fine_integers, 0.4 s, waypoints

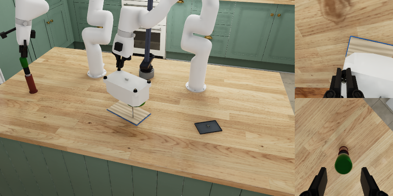R 348 -599 259, 19 -20 -96, -70 -71 0, 58. L 298 -61 232, 13 -18 -97, 22 96 -15, 8. Camera 1362 370 815, -79 -21 -58, -26 97 0
34755,-59933,25890,27823,-11417,3895,5830,29818,-6070,23236,3194,29637,-2536,801

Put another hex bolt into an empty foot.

34753,-59932,25902,27819,-11417,3897,5829,29899,-5558,23068,3118,28794,-3581,47
